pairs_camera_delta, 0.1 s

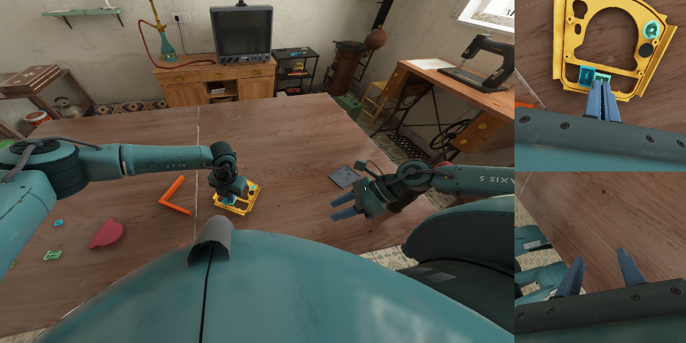R 236 116 519, -62 51 60, 34 -51 79, 50. L -91 93 603, -1 63 78, 93 28 -22, 2. Base. Camera 568, 0 -63 -77

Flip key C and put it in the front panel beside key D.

L: position x=+0 y=+1 z=+2 grip=-2 | base forward=+0 left=+0 turn_left=+0.0
